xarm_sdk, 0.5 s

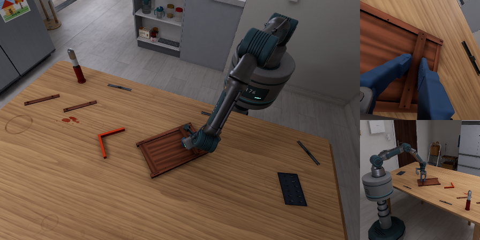R 532 -257 31, -50 -29 -81, -70 69 19, 20. Base. Camera 1098 -206 887, -60 -12 -79, -31 95 9
arm.set_servo_cartesian([532.1, -257.3, 31.1, 167.1, -33.4, -127.2])
arm.set_gripper_position(193)
base.move(0.0, 0.0, 0.0)

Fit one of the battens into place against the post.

arm.set_servo_cartesian([531.8, -257.0, 30.9, 167.1, -33.4, -127.2])
arm.set_gripper_position(250)
